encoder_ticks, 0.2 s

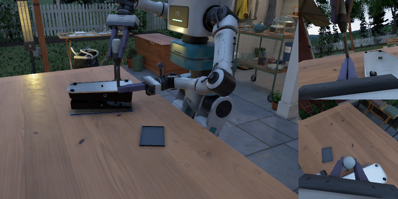R joints 105 1 -91 82 -94 67 -141, 508 159 1057, 36 37 -86, 72 -70 0, 37. L joints 34 42 -91 118 -57 -83 102, 492 151 903, 100 0 0, 0 -100 0, 3. Torso joints 361. Base. Camera 754 1157 1282, -34 -86 -38, -93 37 0
3245,2063,1013,2985,983,2806,441,37,2436,2531,1012,3394,1400,1104,3214,3,361,0,0,2048

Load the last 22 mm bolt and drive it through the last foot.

3244,2063,1013,2985,984,2805,441,0,2436,2531,1013,3394,1397,1103,3214,40,361,0,0,2048
